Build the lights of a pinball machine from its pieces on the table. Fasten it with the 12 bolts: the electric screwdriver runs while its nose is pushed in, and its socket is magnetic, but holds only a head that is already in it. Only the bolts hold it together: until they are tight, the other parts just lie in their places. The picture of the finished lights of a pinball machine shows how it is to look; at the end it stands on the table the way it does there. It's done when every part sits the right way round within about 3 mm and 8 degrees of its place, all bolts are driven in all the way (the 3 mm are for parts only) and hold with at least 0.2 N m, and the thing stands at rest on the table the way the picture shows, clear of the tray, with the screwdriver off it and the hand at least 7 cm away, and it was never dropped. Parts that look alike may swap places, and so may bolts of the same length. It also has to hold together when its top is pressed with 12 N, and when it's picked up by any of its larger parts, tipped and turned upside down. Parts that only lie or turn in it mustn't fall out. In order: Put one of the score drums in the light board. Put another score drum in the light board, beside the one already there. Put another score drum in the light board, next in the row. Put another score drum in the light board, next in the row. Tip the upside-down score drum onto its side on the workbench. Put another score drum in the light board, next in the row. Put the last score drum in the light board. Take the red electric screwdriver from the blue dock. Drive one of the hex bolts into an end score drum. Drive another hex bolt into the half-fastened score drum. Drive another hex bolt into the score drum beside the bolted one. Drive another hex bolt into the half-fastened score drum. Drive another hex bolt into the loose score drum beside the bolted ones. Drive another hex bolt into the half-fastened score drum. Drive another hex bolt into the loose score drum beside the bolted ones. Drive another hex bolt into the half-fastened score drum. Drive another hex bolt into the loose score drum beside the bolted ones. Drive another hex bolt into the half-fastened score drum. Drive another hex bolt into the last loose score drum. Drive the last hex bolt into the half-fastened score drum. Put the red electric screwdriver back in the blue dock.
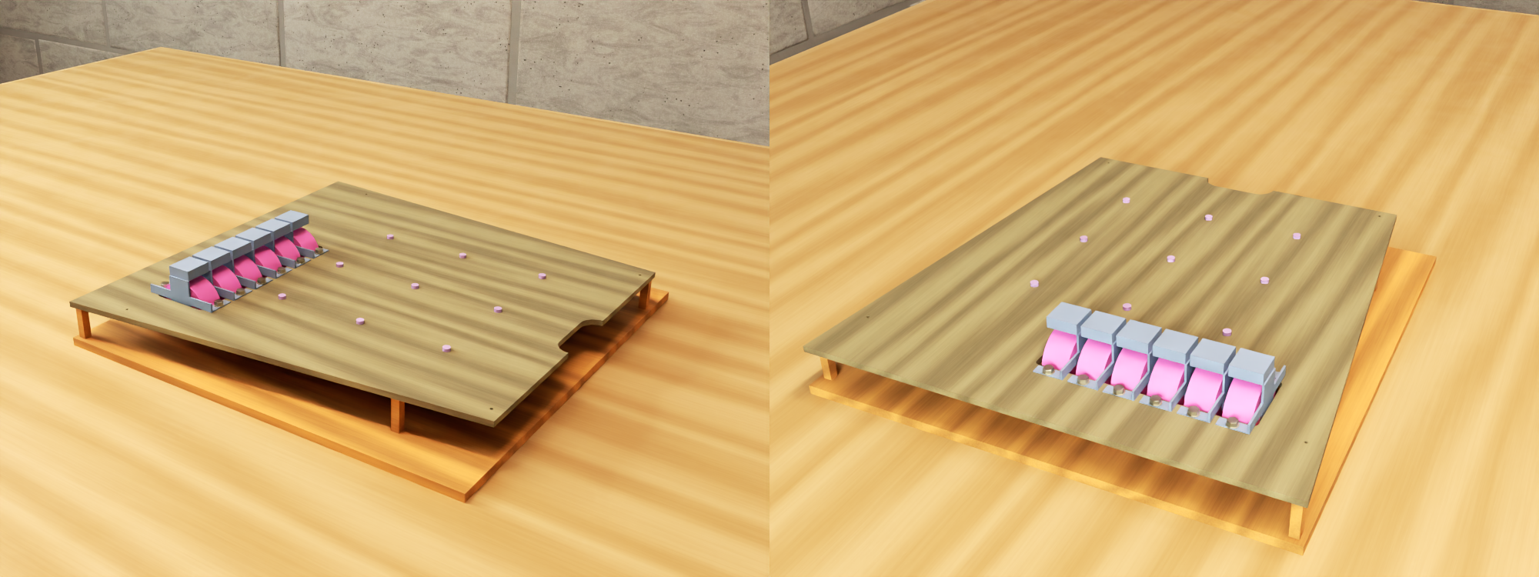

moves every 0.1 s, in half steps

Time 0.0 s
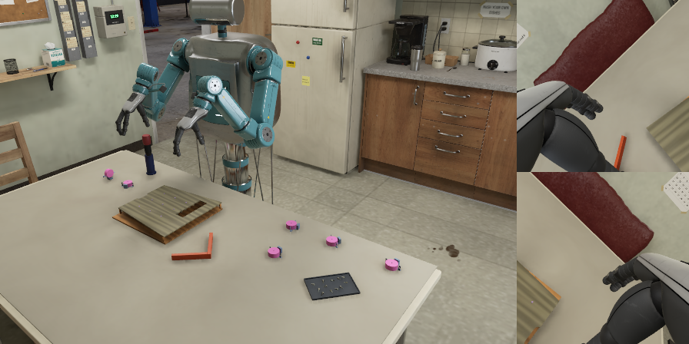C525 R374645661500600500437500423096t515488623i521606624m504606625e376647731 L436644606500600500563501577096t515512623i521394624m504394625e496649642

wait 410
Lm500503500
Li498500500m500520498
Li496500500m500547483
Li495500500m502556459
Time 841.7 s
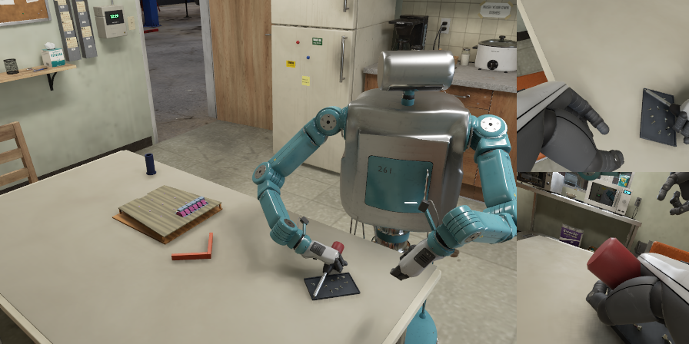C525 R558723534550585514567472431000t535565602i520539567m506538566e504678610 L586682485490568573566450556014t515474624i515432625m507456574e661662505

hold
Rt499502499
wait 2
R500496502i501508490
R503484508m500508493
R508472509502502498500
R516458499510504490500
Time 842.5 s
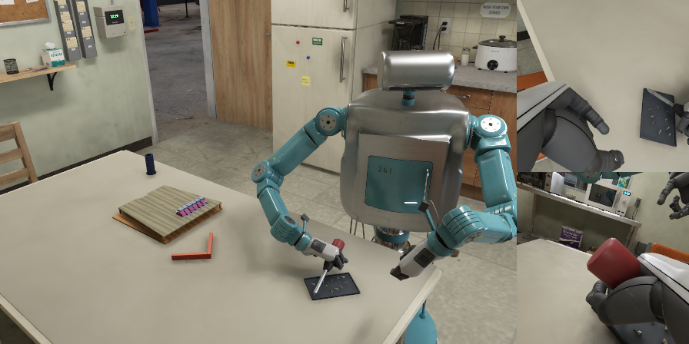C525 R559720535551585514566472430000t535565602i520539567m506539566e503677611 L586682485490568573566450556014t515474624i515432625m507456574e661662505

R524446486517508483500e495494481
R528440475521512478500
R528440471522512476500m499508492
R525440467524512476500
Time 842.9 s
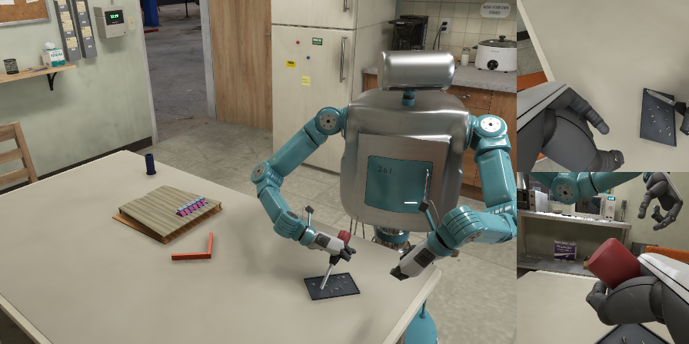C525 R565708530565573522556474422000t534565602i520539567m505539566e503676607 L586682485490568573566450556014t515474624i515432625m507456574e661662505

R521440466524512476500
R519442466524514476500
R516444463522514476500t500503499
R516444461522512476500m501508492
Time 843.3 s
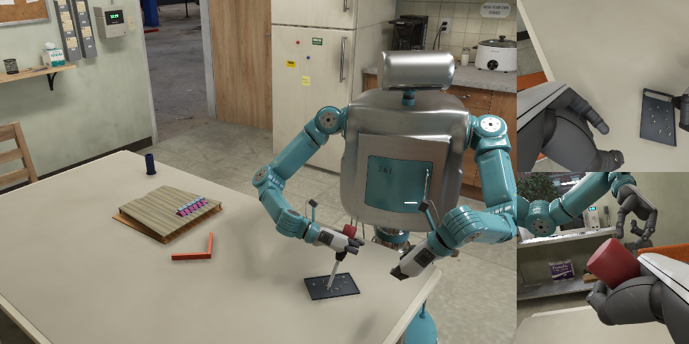C525 R570695523579555527544479413000t534565602i520539567m505539566e504677600 L586682485490568573566450556014t515474624i515432625m507456574e661662505

R511444460522512476500
R509448460524514476500t499503498
R509452460524514476500
R507454458522514476500
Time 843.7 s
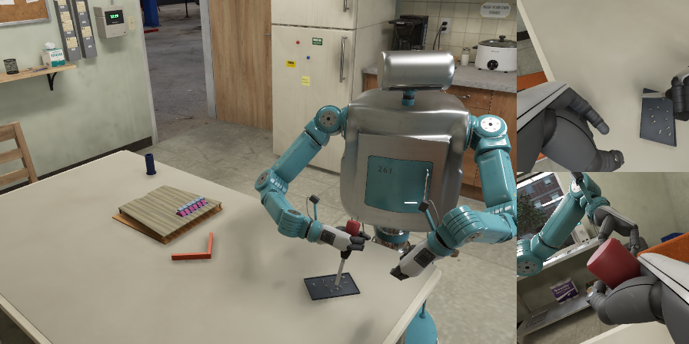C525 R572683514590534527533489406000t535565603i520539567m506538566e506678594 L586682485490568573566450556014t515474624i515432625m507456574e661662505

R504454455522514476500e506496475
R503456455522514476500
R501460457522512476500
R499464460523512478500
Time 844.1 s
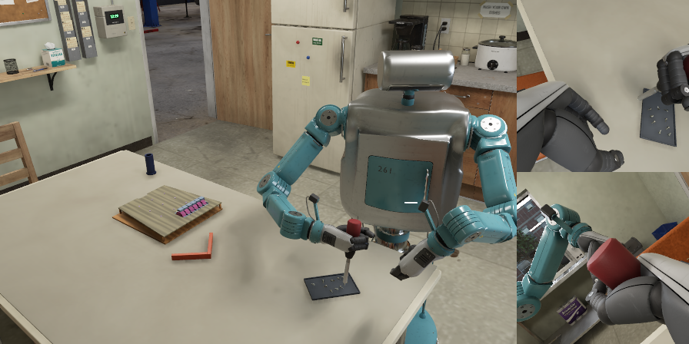C525 R573673505597512522523500403000t535565602i520539567m506538566e508677588 L586682485490568573566450556014t515474624i515432625m507456574e661662505

R500470464519510483500t499503497i502508490
R501484480509506490500
hold
Rm500509492
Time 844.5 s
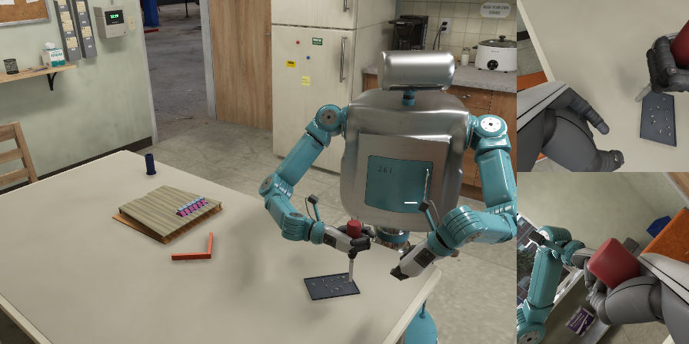C525 R573669500598501518518507402000t535566601i520539567m506538566e510678585 L586682485490568573566450556014t515474624i515432625m507456574e661662505

R500498502
Rm500508492
R500500500500500502500
Rt499502499
Rm500509492
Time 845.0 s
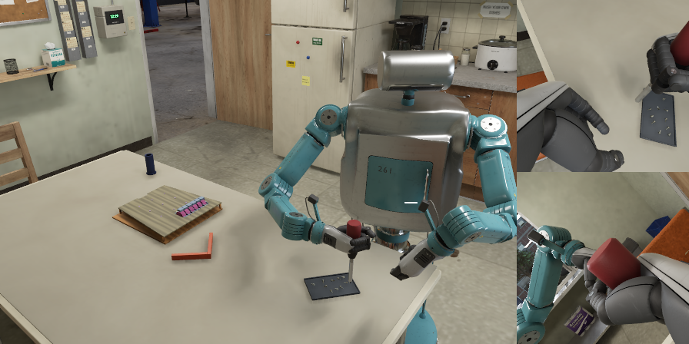C525 R573669500598501518518507402000t535565601i520539567m505538566e509677586 L586682485490568573566450556014t515474624i515432625m507456574e661662505

Ri501508490
Rm500508492
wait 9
Rt500502499
hold
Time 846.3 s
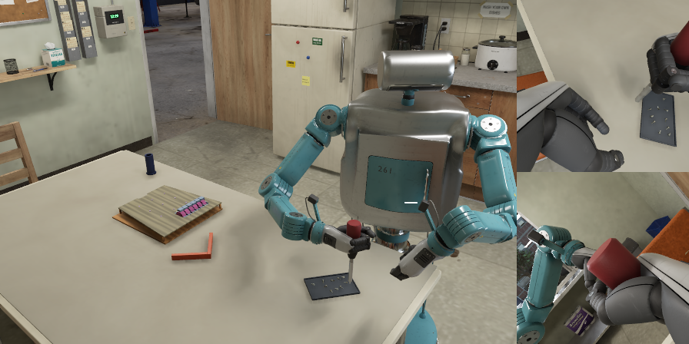C525 R573669500598501518518507402000t535565602i520539566m505538566e509677586 L586682485490568573566450556014t515474624i515432625m507456574e661662505

hold
Rm500508493 B499497498
B497489492
R498498502 B495476484
B491463475
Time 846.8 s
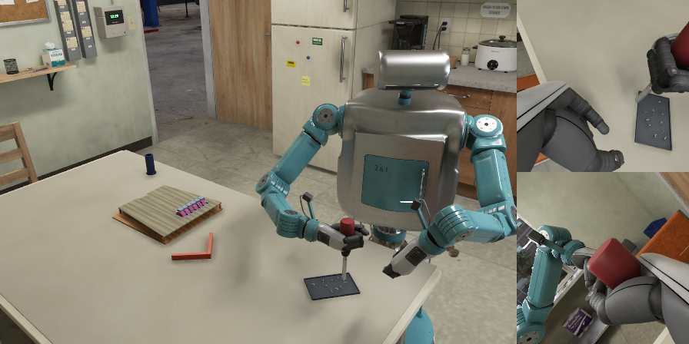C525 R567669503599502516516507402000t535565602i520539567m505539566e505677591 L580682488492568573568450554014t515474624i515432625m507456574e654662507

B488453468
B486446463
Ri501509490 B485442461
B485442460
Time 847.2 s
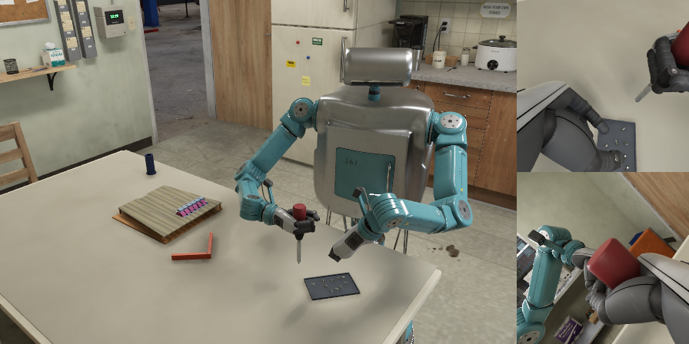C525 R536669524600501505505507400000t535565602i520539567m505539566e484677618 L547682508500568574573450546014t515474624i515432625m507456574e623662517

Rt499503499 B486445462
B487451466
Rm500508492 B489459472
B493470479
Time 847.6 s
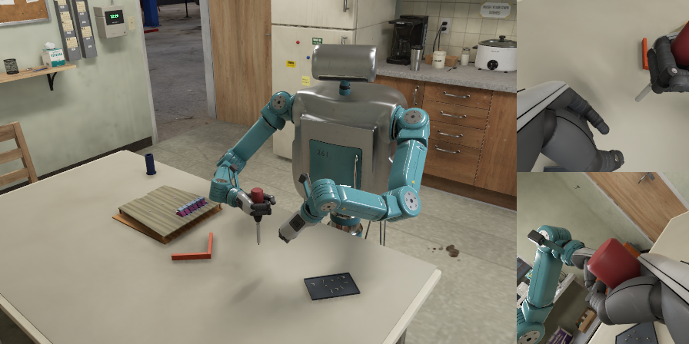C525 R508669547600501494494507400000t535565603i520539567m505539566e467677646 L517682530508568573577450538014t515474624i515432625m507456574e595662531

B496483488
B499493495
B501491493
B501478485
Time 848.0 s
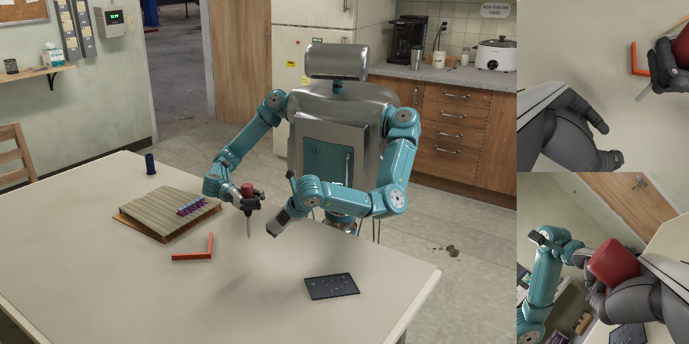C525 R502669553600502491491507401000t535565603i520539567m505539566e463677653 L511682535510568573579450536014t515474624i515432625m507456574e587662535

B501463475
Rt499503497 B500451468
B500444463
B500440460
